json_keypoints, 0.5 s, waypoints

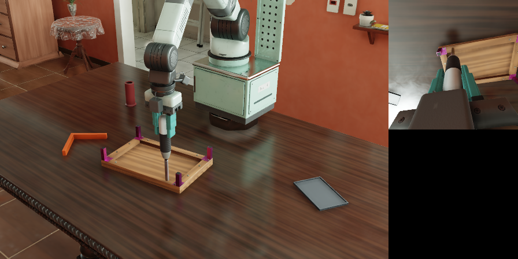R 513 129 196, -2 -1 -100, 17 -98 0, 33. Camera 1365 983 815, -67 -58 -46, -65 76 0
{"arm": {"points": [515.5, 129.5, 315.8, 508.3, 154.6, 195.8, 517.4, 102.8, 195.9]}}

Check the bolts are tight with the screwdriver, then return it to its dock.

{"arm": {"points": [513.0, 130.4, 378.5, 509.4, 139.1, 258.5, 514.2, 119.7, 258.6]}}
